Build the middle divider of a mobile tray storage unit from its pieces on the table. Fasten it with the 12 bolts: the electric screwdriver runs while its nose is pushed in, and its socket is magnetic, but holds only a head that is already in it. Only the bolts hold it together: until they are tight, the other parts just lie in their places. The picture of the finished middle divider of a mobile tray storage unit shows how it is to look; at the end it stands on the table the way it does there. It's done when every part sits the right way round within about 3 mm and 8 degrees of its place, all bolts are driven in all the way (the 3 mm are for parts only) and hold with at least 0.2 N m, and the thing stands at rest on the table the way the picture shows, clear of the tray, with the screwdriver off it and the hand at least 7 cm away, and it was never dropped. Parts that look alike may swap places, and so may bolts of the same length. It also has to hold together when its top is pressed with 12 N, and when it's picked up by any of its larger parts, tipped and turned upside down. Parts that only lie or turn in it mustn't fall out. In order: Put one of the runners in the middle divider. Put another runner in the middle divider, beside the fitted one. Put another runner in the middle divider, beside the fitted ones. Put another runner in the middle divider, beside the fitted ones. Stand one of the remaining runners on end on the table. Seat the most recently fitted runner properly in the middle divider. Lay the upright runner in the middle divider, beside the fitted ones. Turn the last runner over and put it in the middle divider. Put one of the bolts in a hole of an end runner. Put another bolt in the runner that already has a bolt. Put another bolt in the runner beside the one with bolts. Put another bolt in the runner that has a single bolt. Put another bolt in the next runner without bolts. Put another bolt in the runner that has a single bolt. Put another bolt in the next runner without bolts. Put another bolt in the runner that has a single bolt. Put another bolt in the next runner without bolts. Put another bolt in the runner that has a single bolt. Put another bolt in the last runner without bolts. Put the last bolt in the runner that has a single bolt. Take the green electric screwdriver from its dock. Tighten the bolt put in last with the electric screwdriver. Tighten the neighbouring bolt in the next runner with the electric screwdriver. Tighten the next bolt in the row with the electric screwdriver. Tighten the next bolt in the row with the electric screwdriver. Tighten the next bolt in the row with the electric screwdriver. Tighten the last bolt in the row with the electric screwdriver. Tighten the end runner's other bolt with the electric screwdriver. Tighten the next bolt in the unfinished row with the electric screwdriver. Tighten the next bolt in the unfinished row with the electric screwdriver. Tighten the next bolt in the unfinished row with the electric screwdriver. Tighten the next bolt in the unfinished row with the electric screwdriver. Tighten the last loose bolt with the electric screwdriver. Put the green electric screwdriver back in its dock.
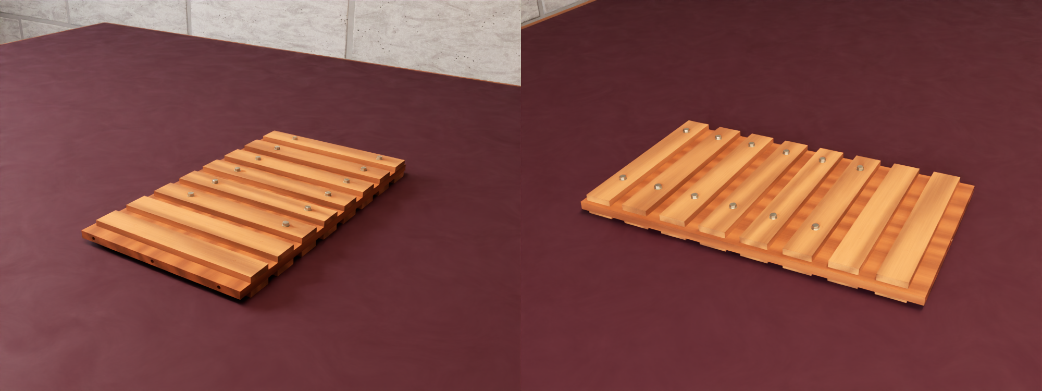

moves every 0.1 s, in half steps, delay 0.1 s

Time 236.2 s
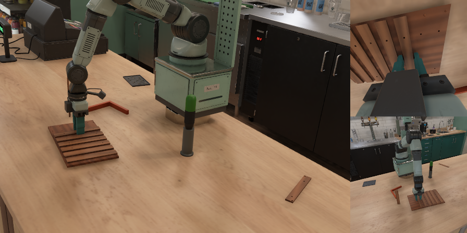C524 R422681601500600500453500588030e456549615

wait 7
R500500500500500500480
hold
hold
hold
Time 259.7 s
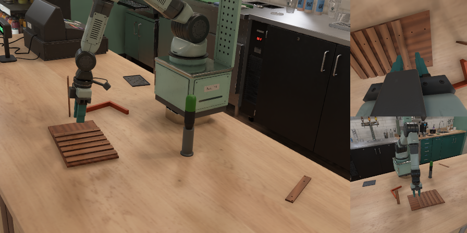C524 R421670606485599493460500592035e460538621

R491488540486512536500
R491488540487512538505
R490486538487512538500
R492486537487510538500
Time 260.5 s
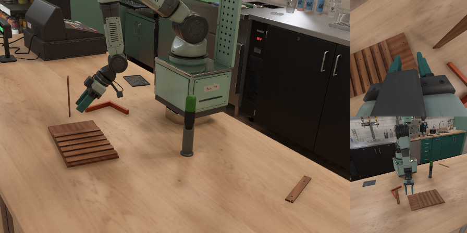C524 R418665622435574483475500597044e451538636

R489488548491508540500
R486490559491508540500e452576517
R484494567492504537500
R480498569494502534500
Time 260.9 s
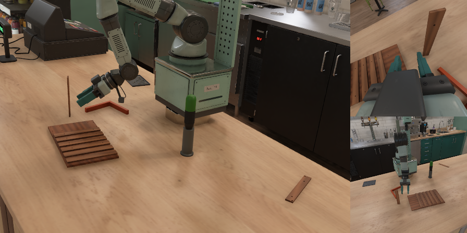C524 R415662632417553484481501598044e443551637

R480500565496502525500
R481502551497500518500
R483502535499500510500
R488502519500500504500
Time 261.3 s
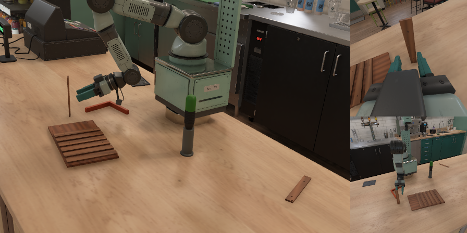C524 R412662644409539482481500598044e436563643

hold
hold
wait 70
R498500501
R496500500
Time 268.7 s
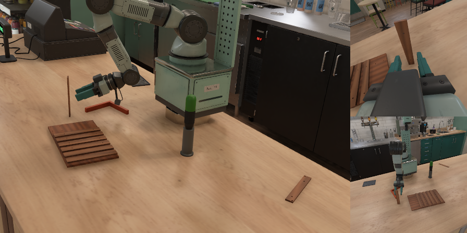C524 R410663646409538483481500598044e435565645

R492500498
R489502497
R484502496
R482502497
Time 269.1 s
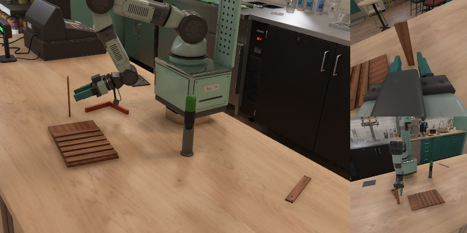C524 R409663645409538483481500598044e436564645

R482502497
R484504496
R486502496
R492502498
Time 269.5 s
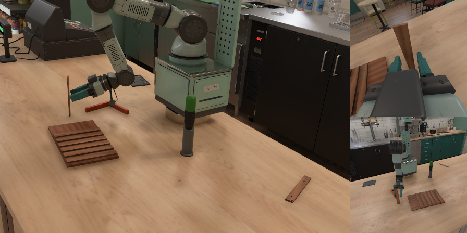C524 R405663644409538483481500598044e436563645

R495500499
hold
hold
R500500500500500500466
hold
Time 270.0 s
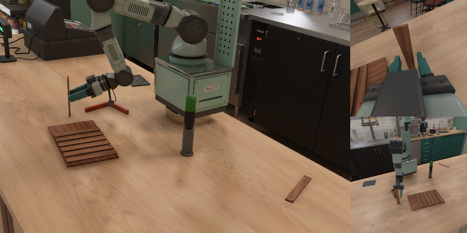C524 R404663644409538483481500598044e436563645

hold
hold
hold
hold
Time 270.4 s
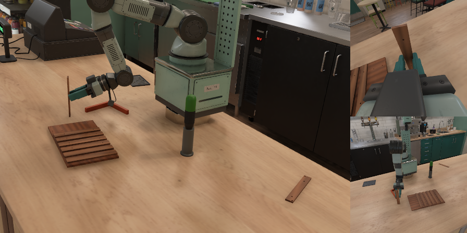C524 R404663644409538483481500598023e436563645

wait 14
R500498500
R500492500
R500486500
R500478500500496500500
R502476496500490500500
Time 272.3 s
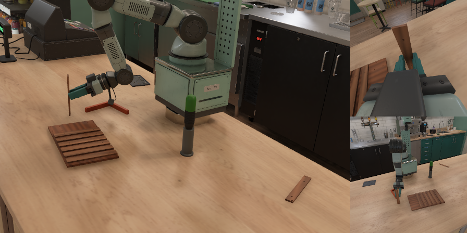C524 R404661644409538482481500598023e436561645

R507478496500482500500
R510484494500474500500
R516492491500468500500
R519498489499462498500
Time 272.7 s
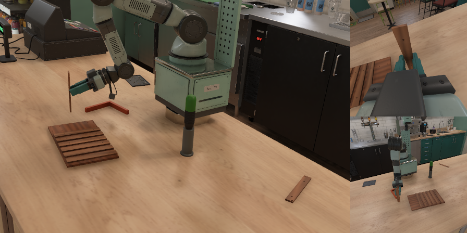C524 R406657643413538470467500594023e438557646

R522500490499458498500
R522500490502458499500
R522502490502458499500
R522502490500458500500
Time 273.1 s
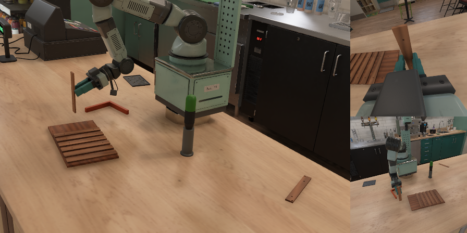C524 R410657641425539446442500581023e437558650

R524502493499460498500
R523500491501460497500
R523498491502458499500
R523500491502458499500
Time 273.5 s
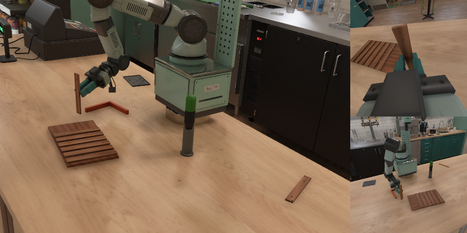C524 R415658639444540427421500561023e436559652

R524500493502460499500e496510493
R526500494502460499500
R528500493502458499500
R529500495503460498500
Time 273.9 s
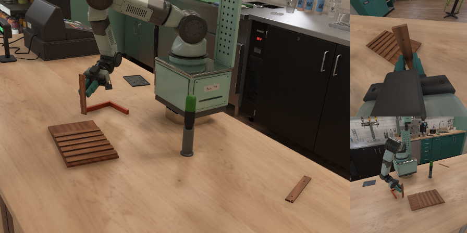C524 R420657638468541415407500535023e435560651

R534500494504458500500
R537500492507458500500
R537502492507460500500e504504472
R538500494509460499500
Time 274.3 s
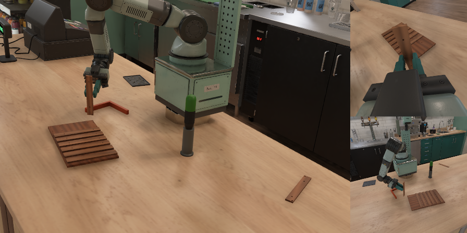C524 R427658636494545411400499507023e436561649

R539500496509460499500
R536500495509460499500
R534502494508460502500
R535502496511460503500
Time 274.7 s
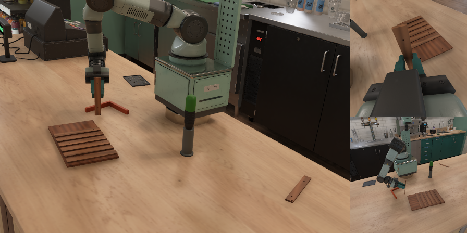C524 R435658635519550415402500479023e437560642

R533502497512460505500e518494455
R532502495512462505500
R529502495513462506500
R528502496514462508500
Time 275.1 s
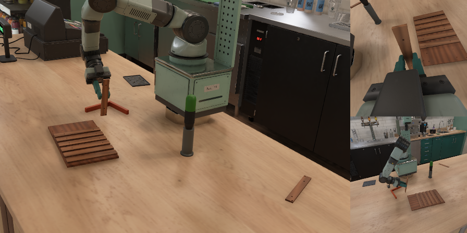C524 R441658634539558428412500453023e440559634

R524502493515462510500
R519504493513462511500
R515504494514464513500
R512504493514464515500e537488448
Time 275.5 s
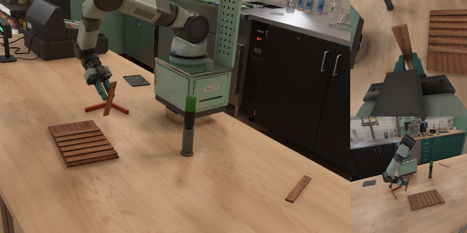C524 R446659633551567446428500431023e446556625

R508504491514464515500
R506504490513464518500
R500502488513466518500
R497502488512468521500
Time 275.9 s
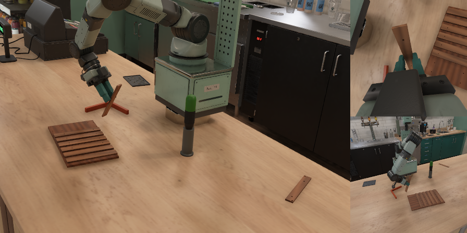C524 R448660631553578467448499415023e454553615

R493504488510468522500
R490504487510468524500
R485504486510468524500
R481504483508470525500
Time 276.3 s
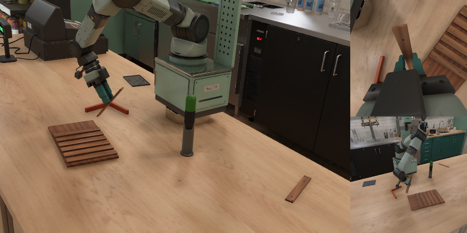C524 R446660629546587484469500405023e463549607

R476502482506470526500
R473502481504470528500e544488472
R471506482504470530500
R470508480502472531500
